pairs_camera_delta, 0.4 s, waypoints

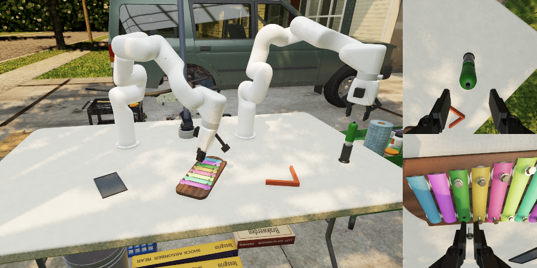R 0 93 1081, -23 86 45, -42 33 -84, 11. L 674 -88 1073, 0 91 41, 64 31 -70, 60. Camera 1360, 0 -91 -41

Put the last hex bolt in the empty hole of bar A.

R: position x=+9 y=+6 z=+8 rotation rx=+2.2 ry=-2.0 rz=-2.5 grip=-11 | L: position x=+0 y=+0 z=+0
